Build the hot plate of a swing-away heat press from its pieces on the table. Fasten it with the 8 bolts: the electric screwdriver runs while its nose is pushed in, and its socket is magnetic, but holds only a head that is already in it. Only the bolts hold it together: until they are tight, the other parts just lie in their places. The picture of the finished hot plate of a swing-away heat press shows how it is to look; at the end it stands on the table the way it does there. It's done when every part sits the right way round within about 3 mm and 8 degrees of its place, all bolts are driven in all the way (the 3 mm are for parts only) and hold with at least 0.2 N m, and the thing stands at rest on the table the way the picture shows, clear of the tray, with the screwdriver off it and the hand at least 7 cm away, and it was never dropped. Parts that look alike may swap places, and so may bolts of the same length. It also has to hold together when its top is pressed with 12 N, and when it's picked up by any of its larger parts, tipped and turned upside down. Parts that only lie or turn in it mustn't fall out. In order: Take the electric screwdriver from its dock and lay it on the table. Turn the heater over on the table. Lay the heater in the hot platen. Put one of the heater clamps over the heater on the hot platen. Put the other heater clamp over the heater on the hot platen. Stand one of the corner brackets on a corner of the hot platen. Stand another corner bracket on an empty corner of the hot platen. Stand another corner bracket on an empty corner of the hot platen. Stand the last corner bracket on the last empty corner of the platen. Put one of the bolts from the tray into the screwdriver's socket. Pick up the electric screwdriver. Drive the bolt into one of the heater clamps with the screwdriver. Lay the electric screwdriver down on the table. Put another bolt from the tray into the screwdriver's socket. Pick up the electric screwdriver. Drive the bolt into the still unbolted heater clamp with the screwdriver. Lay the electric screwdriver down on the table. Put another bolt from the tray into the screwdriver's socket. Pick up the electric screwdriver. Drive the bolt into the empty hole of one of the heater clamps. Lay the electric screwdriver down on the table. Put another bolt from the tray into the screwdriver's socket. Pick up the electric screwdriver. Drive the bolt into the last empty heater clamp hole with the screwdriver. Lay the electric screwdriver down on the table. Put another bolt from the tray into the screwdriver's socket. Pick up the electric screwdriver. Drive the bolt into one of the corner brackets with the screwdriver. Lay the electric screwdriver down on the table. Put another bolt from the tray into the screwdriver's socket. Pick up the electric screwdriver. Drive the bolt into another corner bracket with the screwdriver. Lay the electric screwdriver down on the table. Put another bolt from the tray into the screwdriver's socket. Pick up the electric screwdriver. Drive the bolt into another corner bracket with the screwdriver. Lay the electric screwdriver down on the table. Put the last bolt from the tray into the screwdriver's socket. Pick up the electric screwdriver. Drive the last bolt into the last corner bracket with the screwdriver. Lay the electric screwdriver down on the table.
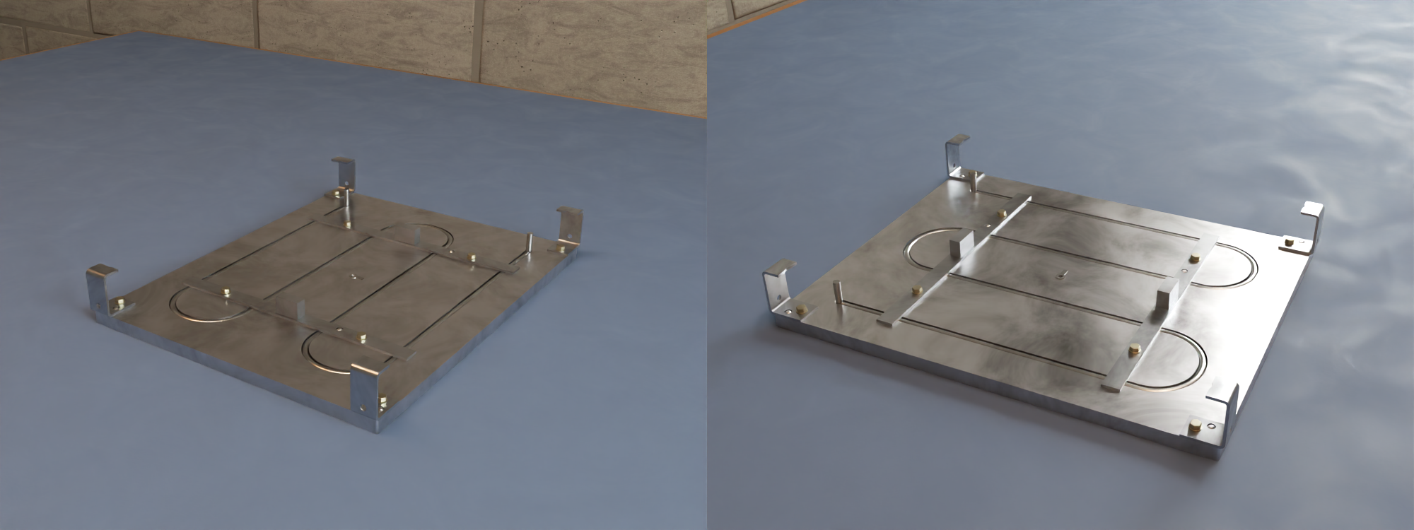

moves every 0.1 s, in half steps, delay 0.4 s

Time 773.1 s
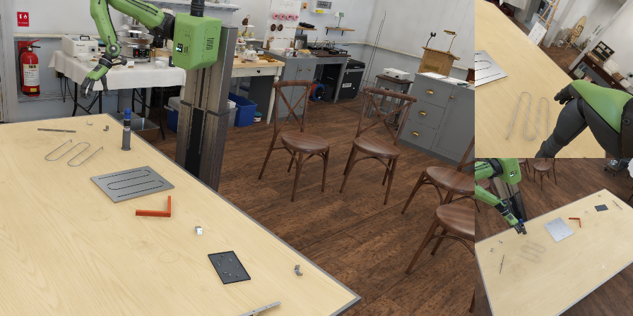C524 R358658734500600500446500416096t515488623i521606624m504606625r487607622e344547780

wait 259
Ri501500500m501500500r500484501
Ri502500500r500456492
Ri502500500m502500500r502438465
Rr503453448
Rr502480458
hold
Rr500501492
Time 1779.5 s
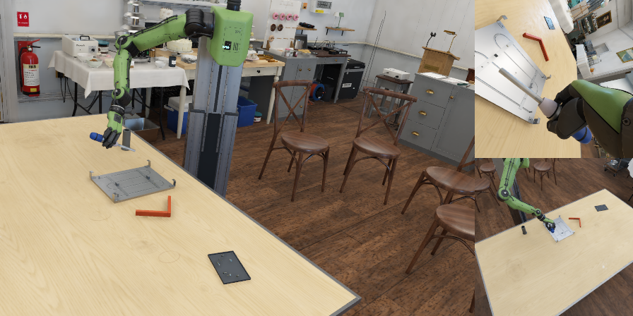C524 R387690667456587479542500409005t515538623i524558624m505557623r490543556e387601754

R471514527502538490500
R471514527502538490500
R471512527500536490500
R476510524499532492500
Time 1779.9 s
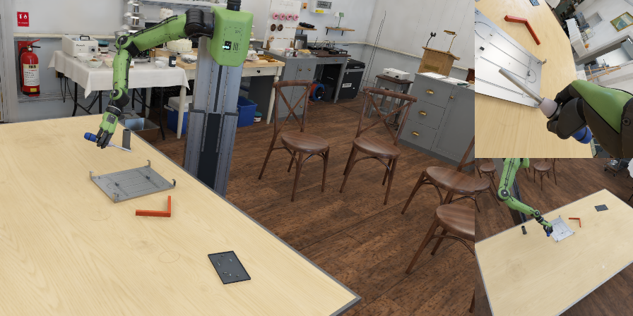C524 R380693673460591493517500401005t515538623i524558624m505557623r490543556e387601755

R482508519499526494500
R487508516499522496500
R487506516499518496500
R487506516499518496500
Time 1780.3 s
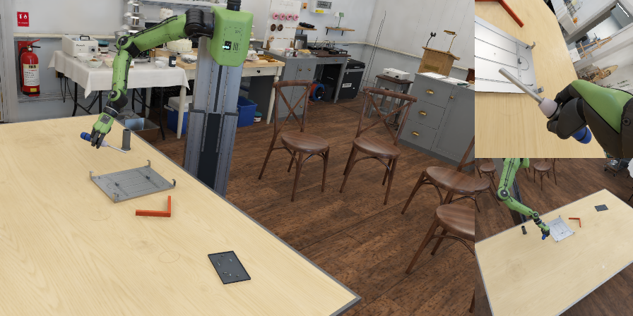C524 R375697680466594503490500400005t515538623i524558624m505557623r490543556e387602756

R487506516499518496500
R489508516499518496500
R489506518499518496500
R489506518498518498500t502521491
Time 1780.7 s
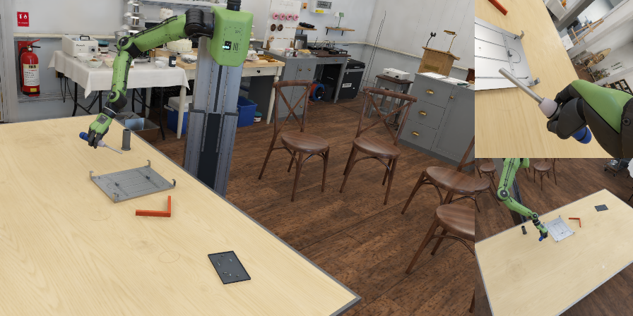C524 R372699684471595507475500403005t515538623i524558624m505557623r490543556e388602757

R489504516498520498500
R489506514496520497500
R489506514497518495500
R491506517496518497500
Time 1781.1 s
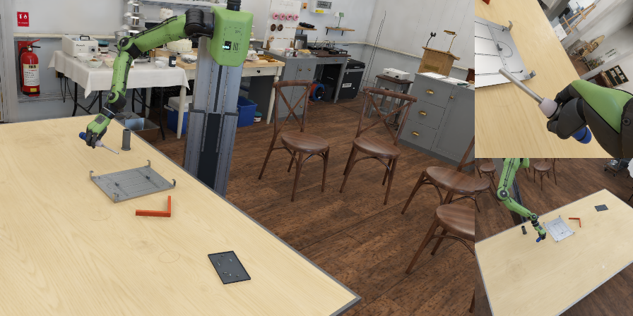C524 R369701687475596510462499407005t515538623i524558624m505557623r490543556e388603758

R491504517496518497500
R491506517496518497500
R489506516496518497500
R489506516496520497500
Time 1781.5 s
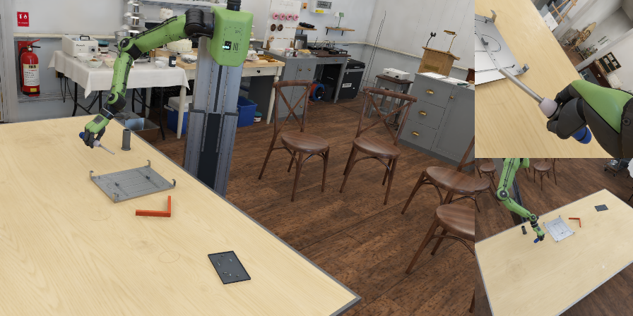C524 R367702691479597511450499413005t516538623i524558624m505557623r490543556e389604759

R489506518496520497500
R491506519496518497500
R493506519496518499500
R493504519496518499500
